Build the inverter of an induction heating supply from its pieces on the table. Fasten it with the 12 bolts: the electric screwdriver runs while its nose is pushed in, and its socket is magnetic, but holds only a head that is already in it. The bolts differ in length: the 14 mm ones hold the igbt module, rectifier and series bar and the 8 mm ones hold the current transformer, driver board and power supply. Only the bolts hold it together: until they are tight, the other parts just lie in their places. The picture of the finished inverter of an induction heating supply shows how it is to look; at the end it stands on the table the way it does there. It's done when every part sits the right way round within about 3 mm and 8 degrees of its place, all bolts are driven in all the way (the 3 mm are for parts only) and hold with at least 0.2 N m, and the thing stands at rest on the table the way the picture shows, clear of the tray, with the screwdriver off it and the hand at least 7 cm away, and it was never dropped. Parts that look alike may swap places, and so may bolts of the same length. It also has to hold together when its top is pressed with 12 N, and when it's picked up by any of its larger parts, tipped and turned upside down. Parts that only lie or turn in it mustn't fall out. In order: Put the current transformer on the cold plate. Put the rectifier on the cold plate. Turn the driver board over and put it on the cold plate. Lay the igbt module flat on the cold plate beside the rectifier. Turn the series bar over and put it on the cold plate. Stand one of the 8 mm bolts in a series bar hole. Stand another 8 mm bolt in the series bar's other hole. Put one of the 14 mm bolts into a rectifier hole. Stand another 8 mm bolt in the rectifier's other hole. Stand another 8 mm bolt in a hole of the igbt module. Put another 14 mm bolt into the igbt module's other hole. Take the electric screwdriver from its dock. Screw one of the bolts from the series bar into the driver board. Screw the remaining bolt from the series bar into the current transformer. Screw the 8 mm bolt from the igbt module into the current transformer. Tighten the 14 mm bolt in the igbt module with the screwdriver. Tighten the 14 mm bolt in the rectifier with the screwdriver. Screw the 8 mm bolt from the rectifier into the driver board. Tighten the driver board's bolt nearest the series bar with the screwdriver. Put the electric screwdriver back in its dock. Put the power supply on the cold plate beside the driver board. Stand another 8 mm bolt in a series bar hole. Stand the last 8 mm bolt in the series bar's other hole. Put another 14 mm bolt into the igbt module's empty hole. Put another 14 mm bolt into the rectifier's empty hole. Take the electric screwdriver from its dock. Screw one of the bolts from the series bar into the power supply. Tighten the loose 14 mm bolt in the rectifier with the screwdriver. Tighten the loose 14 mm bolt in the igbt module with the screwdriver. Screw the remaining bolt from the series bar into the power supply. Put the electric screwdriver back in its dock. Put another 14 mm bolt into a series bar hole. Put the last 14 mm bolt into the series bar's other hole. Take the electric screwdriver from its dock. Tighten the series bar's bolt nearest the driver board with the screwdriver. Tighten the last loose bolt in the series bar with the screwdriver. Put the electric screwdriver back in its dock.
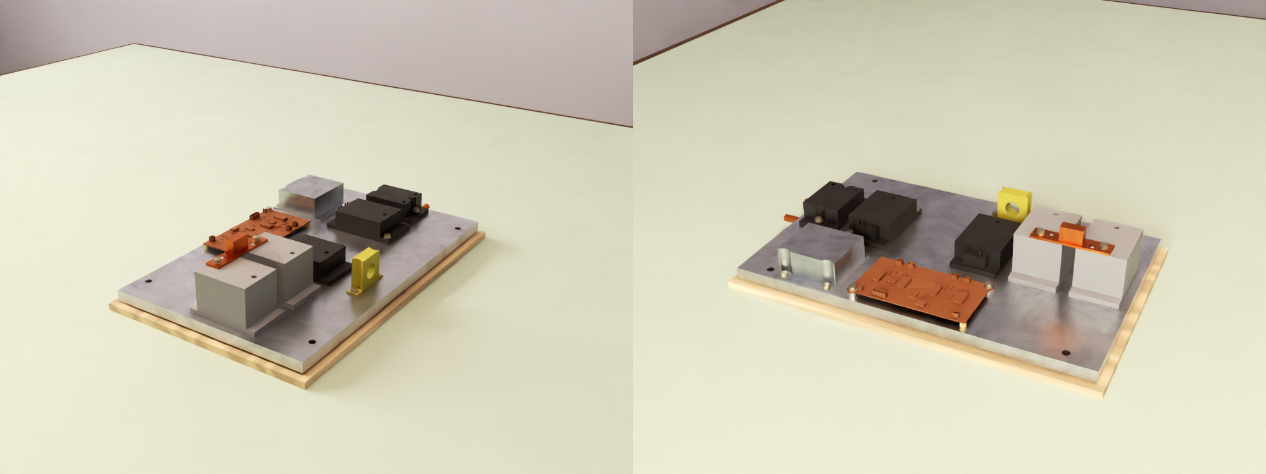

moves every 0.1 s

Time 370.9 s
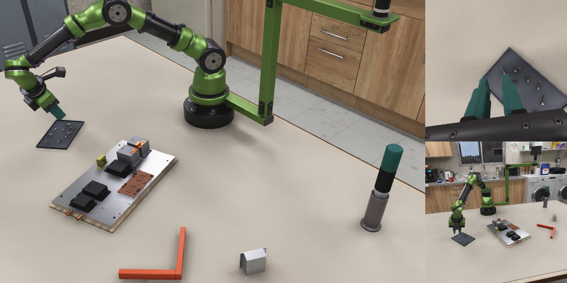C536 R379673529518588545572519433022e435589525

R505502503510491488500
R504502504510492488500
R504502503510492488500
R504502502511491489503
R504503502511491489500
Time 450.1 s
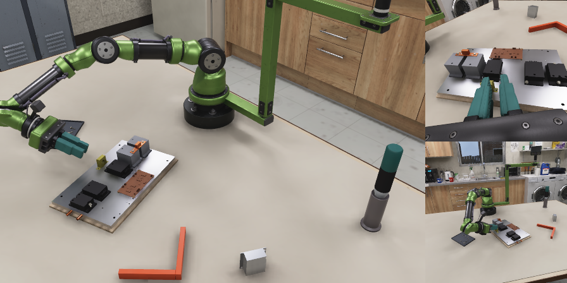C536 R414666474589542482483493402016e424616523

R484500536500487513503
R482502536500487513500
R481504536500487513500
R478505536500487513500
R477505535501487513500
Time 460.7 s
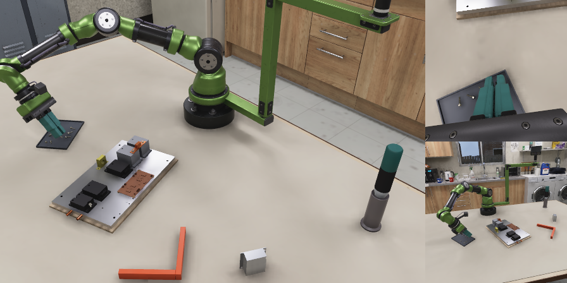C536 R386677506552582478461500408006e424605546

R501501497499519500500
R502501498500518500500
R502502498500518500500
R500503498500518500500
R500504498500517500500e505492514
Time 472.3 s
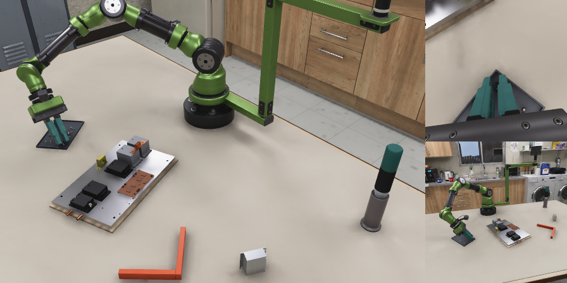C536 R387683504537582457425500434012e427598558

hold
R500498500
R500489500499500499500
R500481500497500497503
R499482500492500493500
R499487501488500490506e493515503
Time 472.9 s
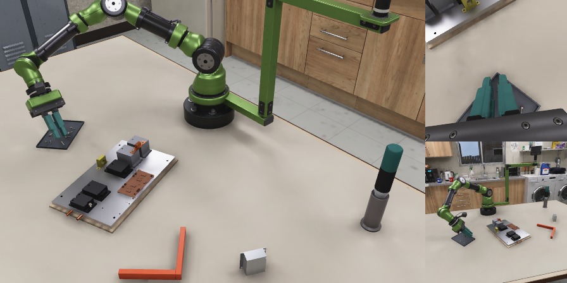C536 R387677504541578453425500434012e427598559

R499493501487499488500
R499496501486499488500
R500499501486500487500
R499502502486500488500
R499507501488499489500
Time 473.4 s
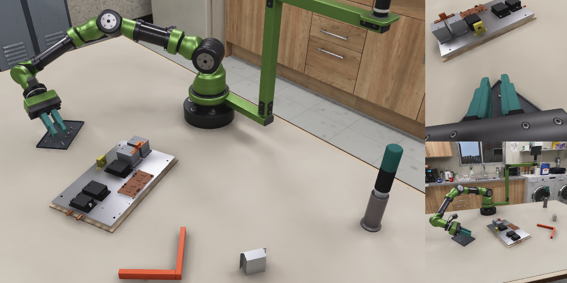C536 R386675505557553437425500433018e422613560

R500510500490500491505
R500511500
R500510500498500499500
R500507500500499500497
hold
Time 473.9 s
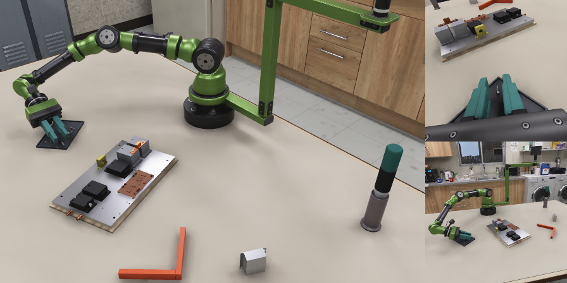C536 R386679505561542433426500433023e420624560

R500500500500500500500
hold
R500500500
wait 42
R500500500500500500492
hold
hold
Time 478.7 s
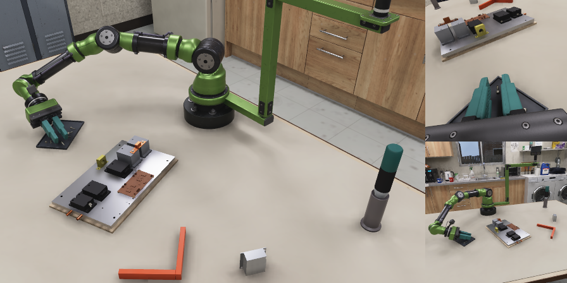C536 R386680505561542433426500433020e420624560

hold
hold
R500502500
R500505500500501500500
R500505500
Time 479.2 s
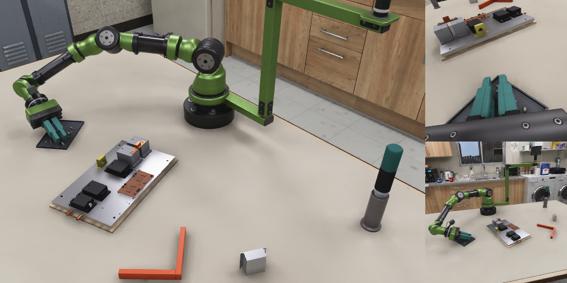C536 R386681505561542432426500433012e420624560

hold
R500501500
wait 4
R500500500500500500488
hold
hold
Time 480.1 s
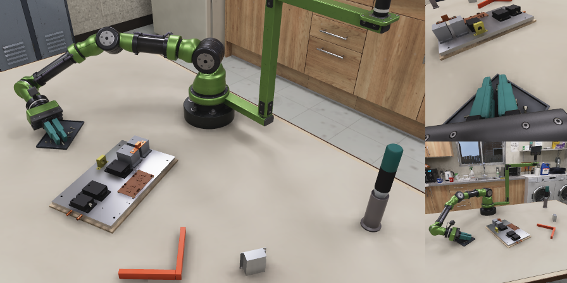C536 R386681505560542432425500434009e420625560

hold
hold
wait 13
R500499500
R501491498502501501500
R503483496504501502500
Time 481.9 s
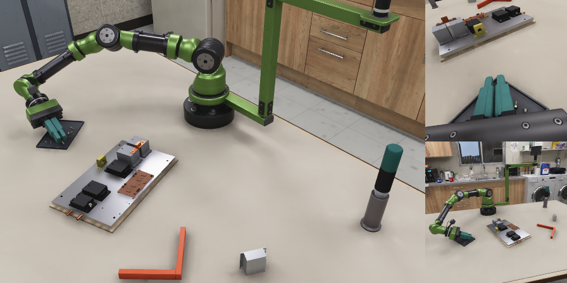C536 R387679505559544432425500434006e421623560

R507481490508501505500
R511483484511501508500e511449491
R515487479513502510500
R516490476515502511500
R518492473515502511500
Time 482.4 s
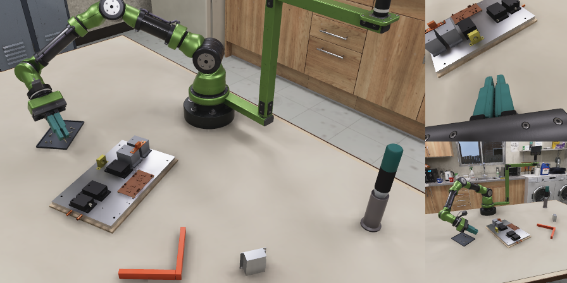C536 R394671494548567443423502437006e427598555

R519493471515502511500
R521495468515502511500
R522495466515501511500
R523496465515501511500
R524497464515502511500
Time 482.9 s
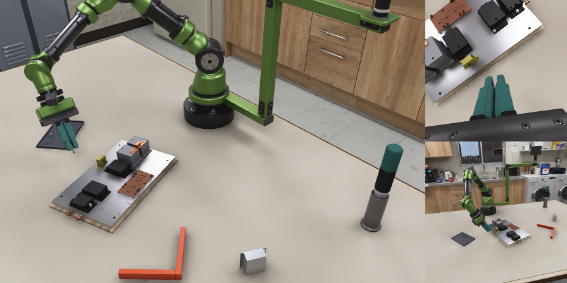C536 R405669477531588464420503440006e440579539

R524498463515502511500
R524498464515502511500e523489465
R524499464515502511500
R523501464514502511500
R522502465514502511500
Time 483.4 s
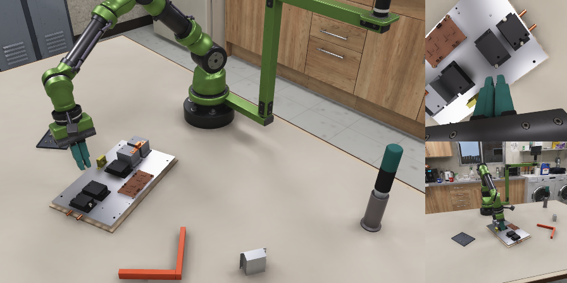C536 R418669457510599489418502443006e452574519

R522503467515503511500
R522503470515503511500
R520504472515502511500
R517506475514501510500
R515508477514502510500
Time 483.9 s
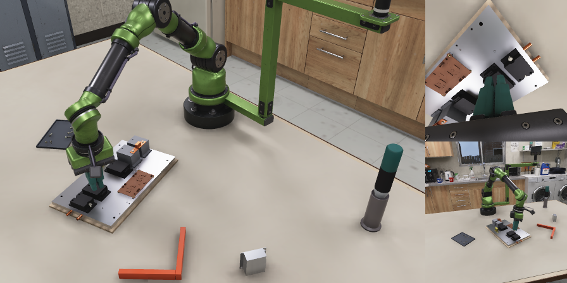C536 R428671442491598516415501447006e464581498

R511511483512502509500
R508513489509501507500
R503513496505500504500
R500510500
R499505502
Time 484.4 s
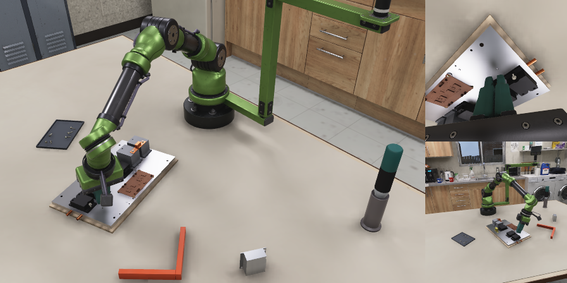C536 R431676438482594528414499449006e469590487

hold
R500500500
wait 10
R500501501
R499502501
hold
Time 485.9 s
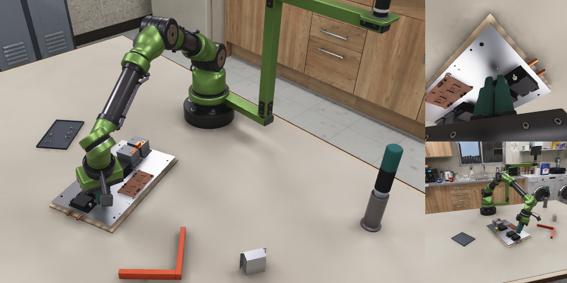C536 R431677439483595527414499448006e468590488

R499501500
R500502500
R500504500
R500506501
R500507501
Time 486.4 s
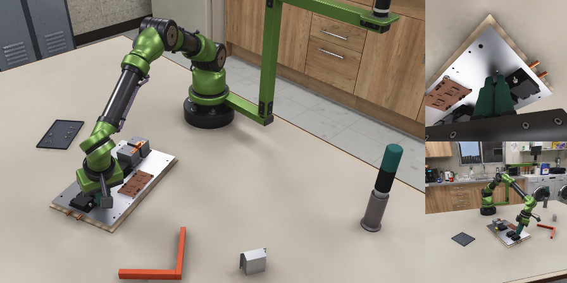C536 R431679439483595527414499448006e468591487

hold
hold
hold
hold
hold
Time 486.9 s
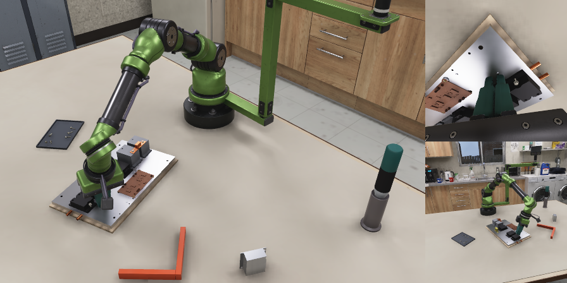C536 R431680439483595527414499448006e468591487

hold
hold
hold
R500501499
hold
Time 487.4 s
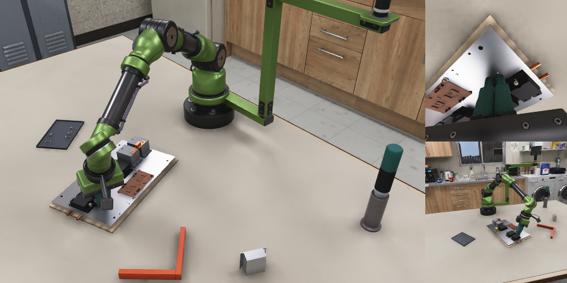C536 R431680439483595528414499449006e468591487

hold
hold
hold
hold
hold
hold
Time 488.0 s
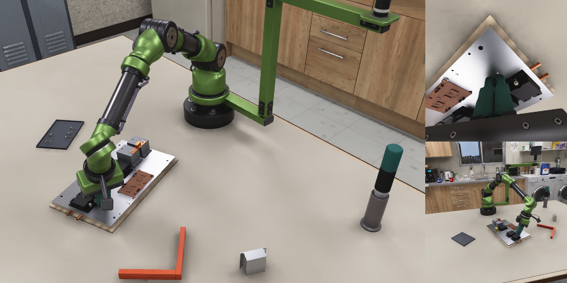C536 R431680439483594528414499449006e468591487

hold
hold
hold
hold
hold
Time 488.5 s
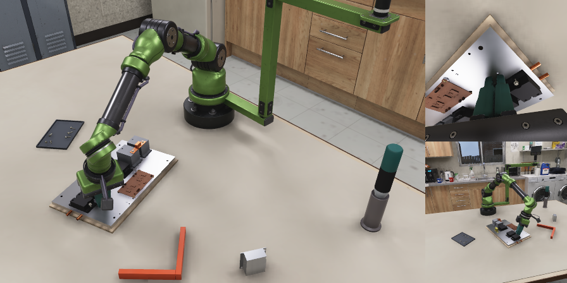C536 R431680439483594528414499449006e468591487

hold
hold
hold
hold
hold
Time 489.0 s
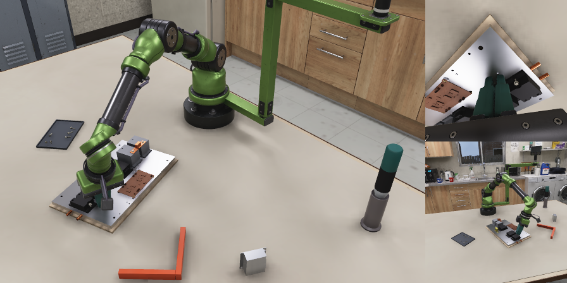C536 R431680439483594528414499449006e468591487

hold
hold
hold
hold
hold
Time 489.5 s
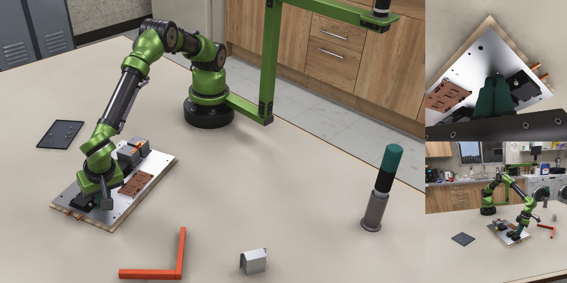C536 R431680439483594528414499449006e468591487

hold
hold
hold
hold
hold
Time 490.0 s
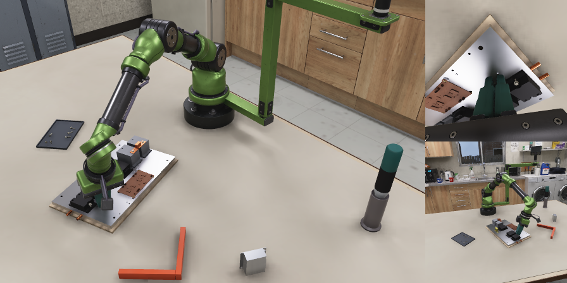C536 R431680439483594528414499449006e468591487

hold
hold
hold
hold
hold
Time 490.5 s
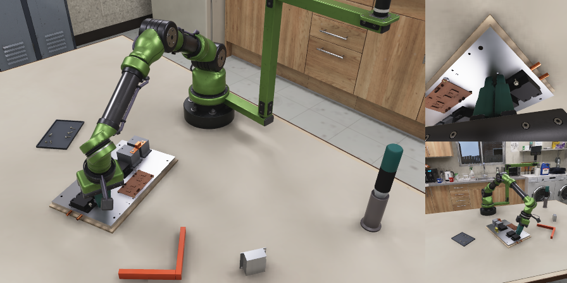C536 R431680439483594528414499449006e468591487

hold
hold
hold
hold
hold
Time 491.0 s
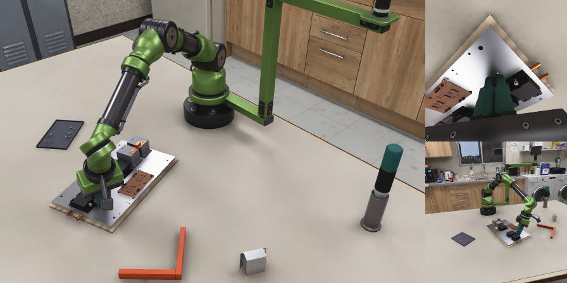C536 R431680439483594528414499449006e468591487

hold
hold
hold
hold
hold
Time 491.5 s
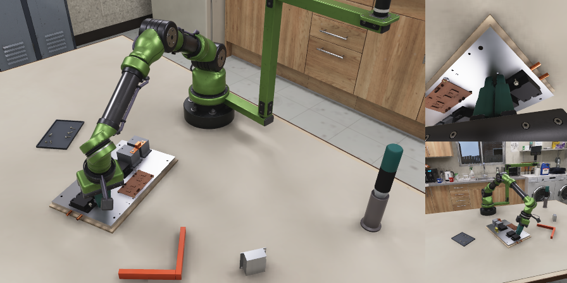C536 R431680439483594528414499449006e468591487

hold
hold
hold
hold
hold
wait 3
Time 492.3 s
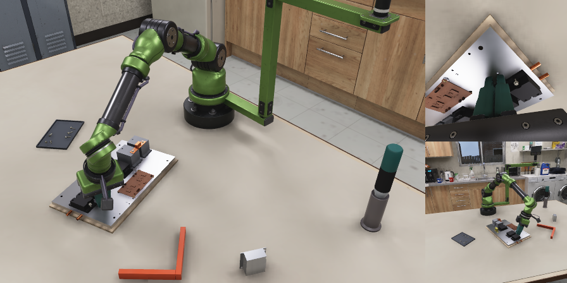C536 R431680439483594528414499449006e468591487

hold
hold
hold
hold
hold
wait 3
